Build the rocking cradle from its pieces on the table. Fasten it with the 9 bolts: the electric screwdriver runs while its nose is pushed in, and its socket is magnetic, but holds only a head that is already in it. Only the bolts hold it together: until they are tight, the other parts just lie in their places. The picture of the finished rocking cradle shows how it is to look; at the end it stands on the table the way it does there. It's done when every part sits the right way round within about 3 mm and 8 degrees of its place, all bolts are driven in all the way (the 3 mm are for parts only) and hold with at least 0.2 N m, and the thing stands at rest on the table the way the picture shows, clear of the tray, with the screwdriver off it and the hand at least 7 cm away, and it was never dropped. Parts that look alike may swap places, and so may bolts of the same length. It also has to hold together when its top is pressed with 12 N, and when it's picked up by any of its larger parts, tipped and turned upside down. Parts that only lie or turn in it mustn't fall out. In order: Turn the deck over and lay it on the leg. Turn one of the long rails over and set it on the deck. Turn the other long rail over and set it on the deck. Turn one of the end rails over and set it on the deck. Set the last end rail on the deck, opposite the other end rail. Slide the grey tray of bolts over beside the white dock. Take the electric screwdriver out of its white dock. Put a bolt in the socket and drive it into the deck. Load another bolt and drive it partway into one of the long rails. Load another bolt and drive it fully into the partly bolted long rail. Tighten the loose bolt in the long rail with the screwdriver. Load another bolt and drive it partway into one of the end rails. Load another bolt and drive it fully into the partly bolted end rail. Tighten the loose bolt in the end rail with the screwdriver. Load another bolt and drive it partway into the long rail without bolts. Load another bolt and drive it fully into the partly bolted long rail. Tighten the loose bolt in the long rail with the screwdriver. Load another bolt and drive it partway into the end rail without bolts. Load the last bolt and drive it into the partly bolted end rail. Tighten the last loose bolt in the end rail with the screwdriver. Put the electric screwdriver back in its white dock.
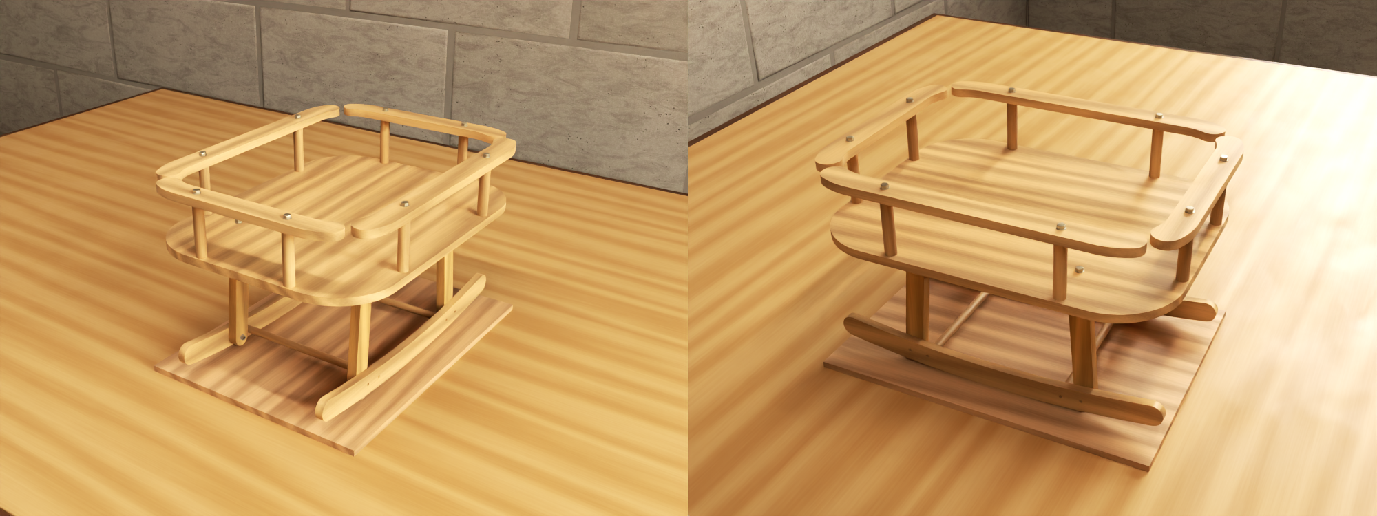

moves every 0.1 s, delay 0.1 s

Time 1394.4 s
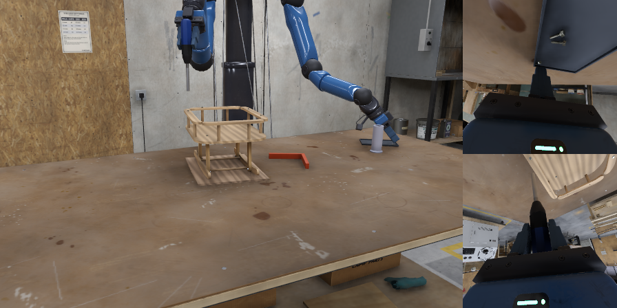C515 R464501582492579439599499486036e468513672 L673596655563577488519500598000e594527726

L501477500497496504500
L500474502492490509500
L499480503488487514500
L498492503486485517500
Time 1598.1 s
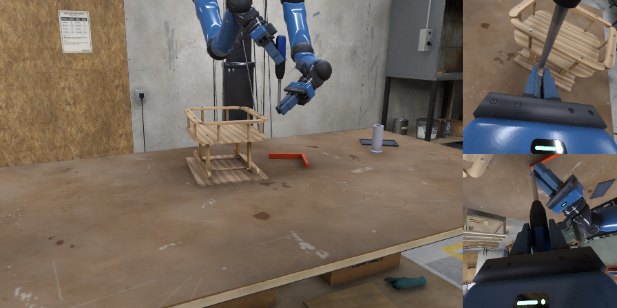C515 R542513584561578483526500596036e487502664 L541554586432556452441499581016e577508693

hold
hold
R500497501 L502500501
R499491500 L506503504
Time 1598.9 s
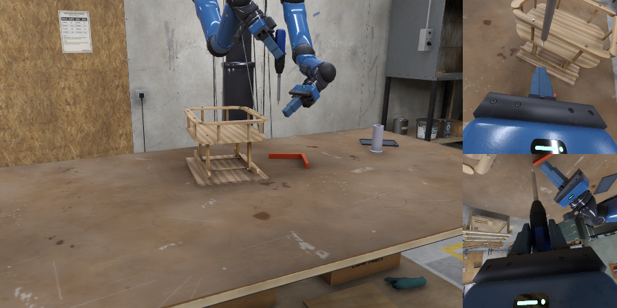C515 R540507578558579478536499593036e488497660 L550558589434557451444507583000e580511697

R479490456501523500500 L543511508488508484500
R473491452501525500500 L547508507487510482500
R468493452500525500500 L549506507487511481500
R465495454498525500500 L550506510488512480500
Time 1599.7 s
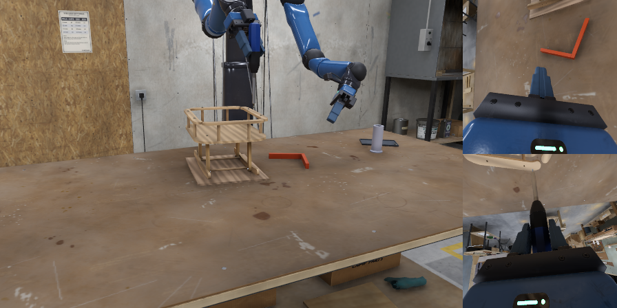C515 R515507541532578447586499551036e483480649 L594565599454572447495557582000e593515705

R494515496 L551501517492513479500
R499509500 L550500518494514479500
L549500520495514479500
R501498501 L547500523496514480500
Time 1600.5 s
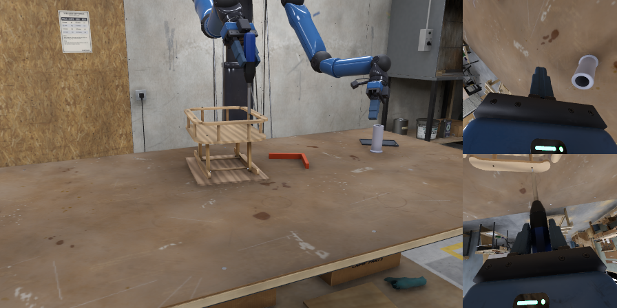C515 R514512539531578445587500549036e483481650 L637566619481585451563549561000e603518714

L543507530501514482500
L543508531502514483500
L542510531503514483500
L540514530504514484500
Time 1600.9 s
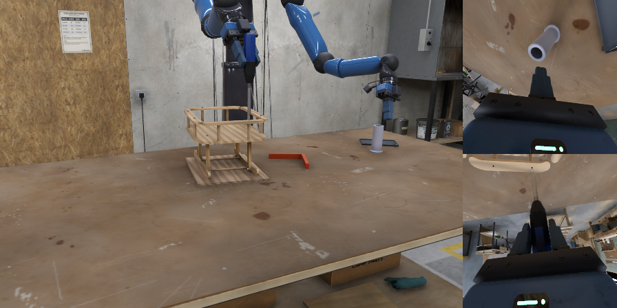C515 R514512539531578445587500549036e483481650 L656570633494590456585528545000e607519719

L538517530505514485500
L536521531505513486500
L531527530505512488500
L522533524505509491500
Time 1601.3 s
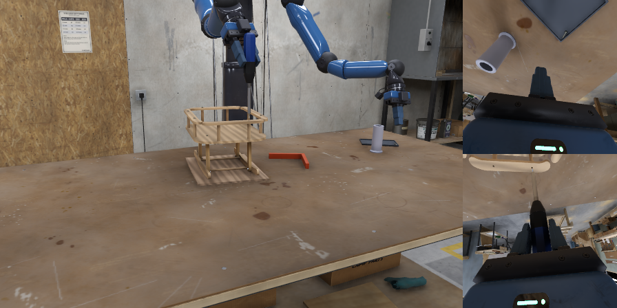C515 R514512539531578445587500549036e483481650 L672581646504593464596507527000e611519723

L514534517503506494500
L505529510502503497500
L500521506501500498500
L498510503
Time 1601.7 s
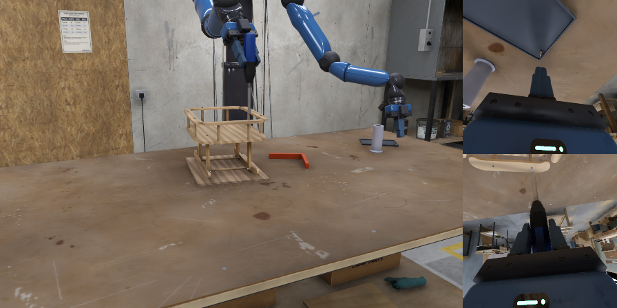C515 R514512540531578445587500549036e483481650 L675593651507594467598501521000e613518723

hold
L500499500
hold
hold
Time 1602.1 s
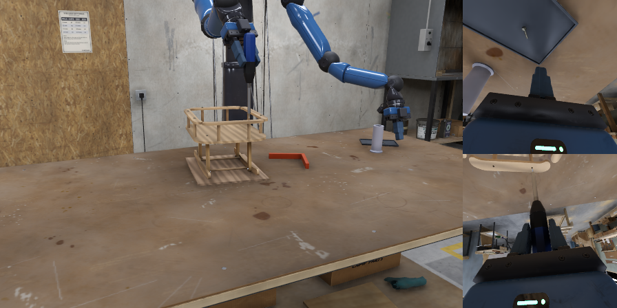C515 R514512540531578445587500549036e483481650 L675594651508594467598500522000e613518723

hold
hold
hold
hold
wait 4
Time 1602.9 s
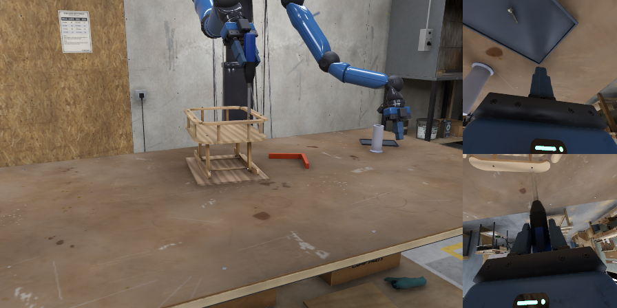C515 R514512539531578445587500549036e483481650 L675594651508594467598500522000e613518723

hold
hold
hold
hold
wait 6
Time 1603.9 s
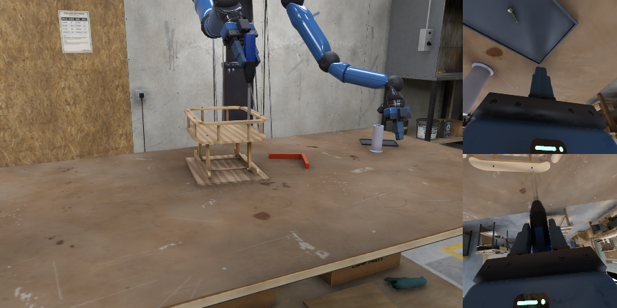C515 R514512539531578445587500549036e483481650 L675594651508594467598500522000e613518723

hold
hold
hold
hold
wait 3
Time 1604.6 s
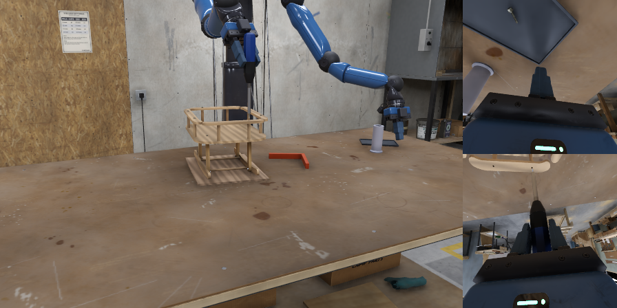C515 R514512539531578445587500549036e483481650 L675594651508594467598500522000e613518723

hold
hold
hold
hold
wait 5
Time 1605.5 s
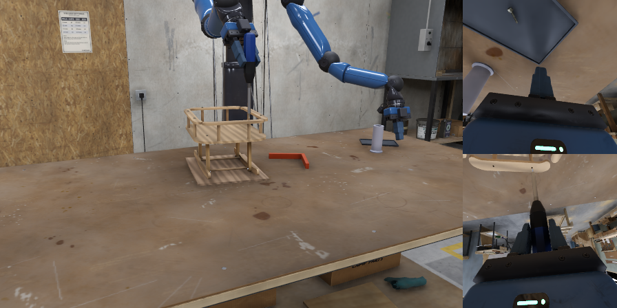C515 R514512539531578445587500549036e483481650 L675594651508594467598500522000e613518723

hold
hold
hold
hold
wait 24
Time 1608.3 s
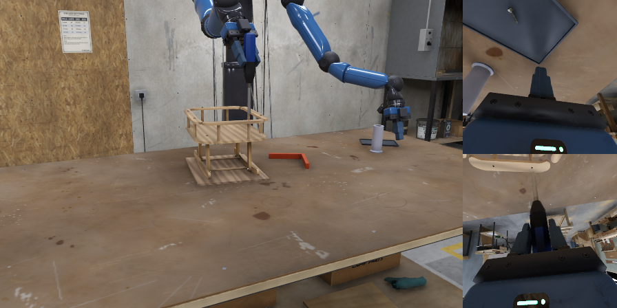C515 R514512539531578445587500549036e483481650 L675594651508594467598500522000e613518723

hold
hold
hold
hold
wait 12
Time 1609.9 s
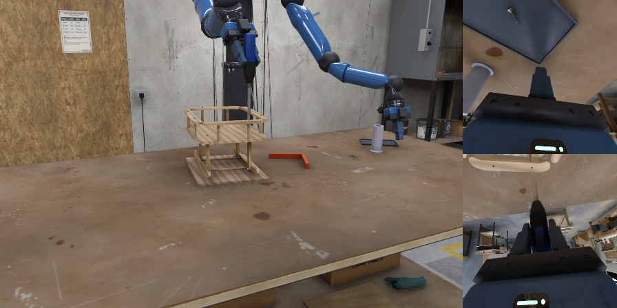C515 R514512539531578445587500549036e483481650 L675594651508594467598500522000e613518723

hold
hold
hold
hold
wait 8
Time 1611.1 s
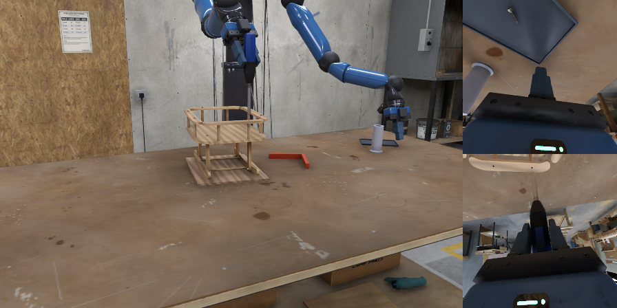C515 R514512539531578445587500549036e483481650 L675594651508594467598500522000e613518723

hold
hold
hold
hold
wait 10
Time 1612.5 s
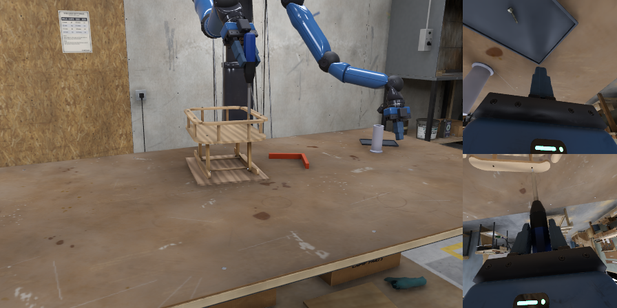C515 R514512539531578445587500549036e483481650 L675594651508594467598500522000e613518723

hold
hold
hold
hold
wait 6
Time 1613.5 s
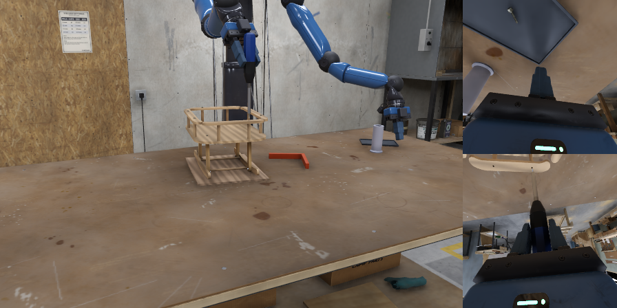C515 R514512539531578445587500549036e483481650 L675594651508594467598500522000e613518723

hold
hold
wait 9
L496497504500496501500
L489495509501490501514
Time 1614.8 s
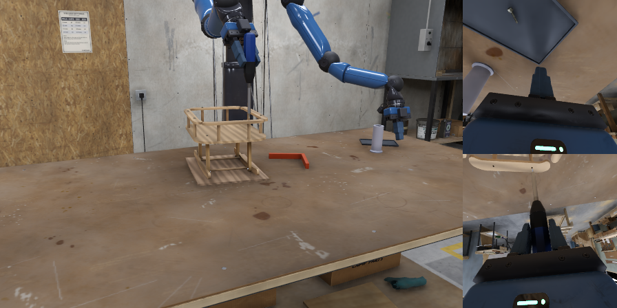C515 R514512539531578445587500549036e483481650 L675594652508594467597500523000e612519724

L483492514501484500510
L479489519500479500500
L476492523500477500500
L476499526499477500500
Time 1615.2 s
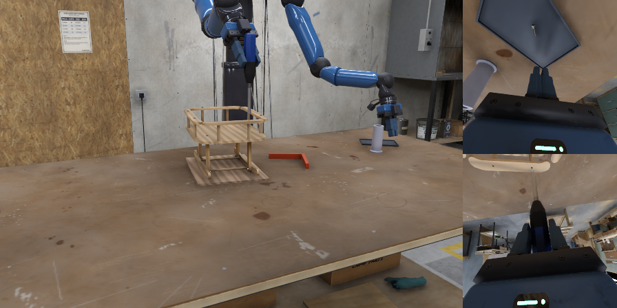C515 R514512539531578445587500549036e483481650 L668591657515594470590500544010e602526730

L483508519499483500500
L493515509500492500500
R501499501 L499513503
hold
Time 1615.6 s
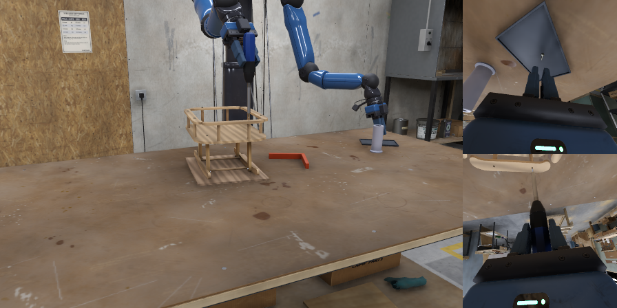C515 R514512540531578445587500549036e483481650 L661594665522594474576500565010e593531738

hold
hold
hold
hold
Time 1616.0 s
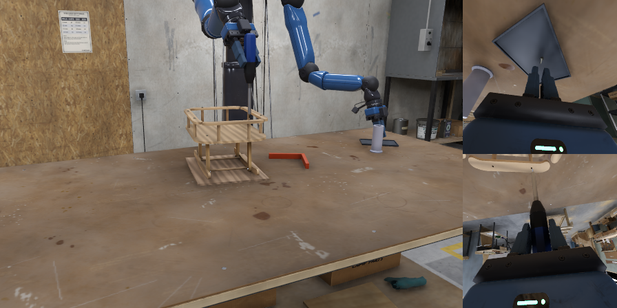C515 R514513540531578445587500549036e483481650 L661595665522594474576500565010e593531738

hold
hold
hold
hold
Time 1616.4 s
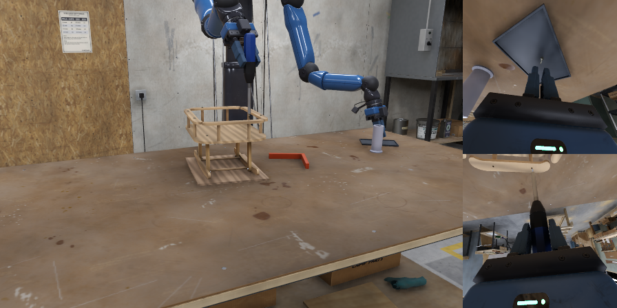C515 R514513540531578445587500549036e483481650 L661595665522594474576500565010e593531738

hold
hold
hold
hold
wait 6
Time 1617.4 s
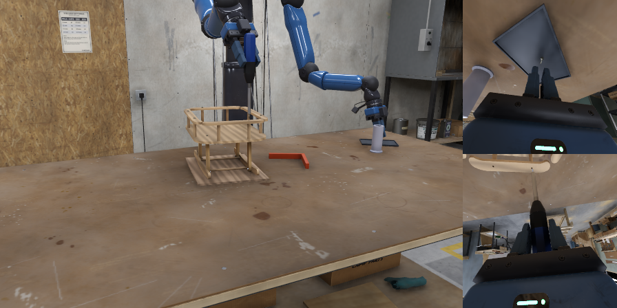C515 R514513540531578445587500549036e483481650 L661595665522594474576500565010e593531738

hold
hold
hold
hold
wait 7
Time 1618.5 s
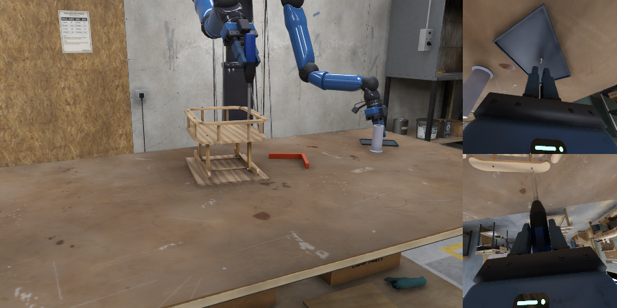C515 R514513540531578445587500549036e483481650 L661595665522594474576500565010e593531738

hold
hold
hold
hold
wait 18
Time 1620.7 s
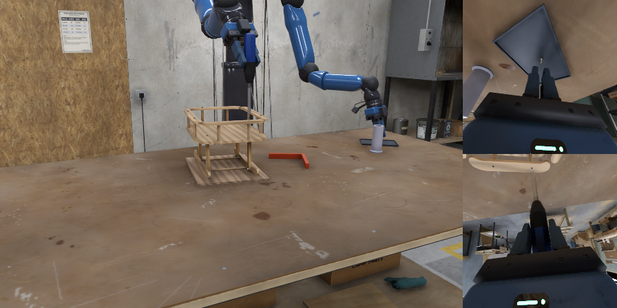C515 R514513540531578445587500549036e483481650 L661595665522594474576500565010e593531738

hold
hold
hold
hold
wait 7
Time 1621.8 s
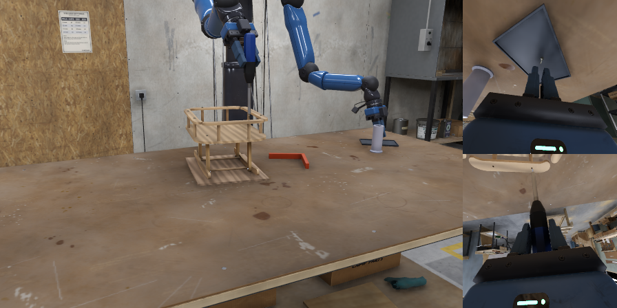C515 R514513540531578445587500549036e483481650 L661595665522594474576500565010e593531738

hold
hold
hold
hold
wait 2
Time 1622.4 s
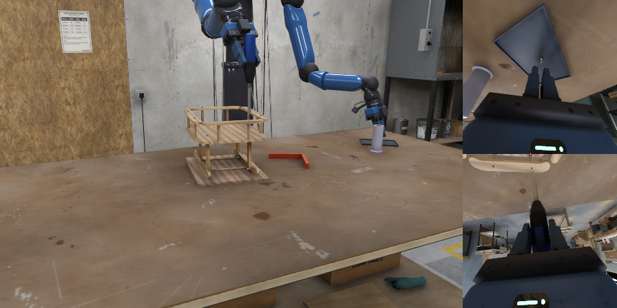C515 R514513540531578445587500549036e483481650 L661595665522594474576500565010e593531738

hold
hold
hold
hold
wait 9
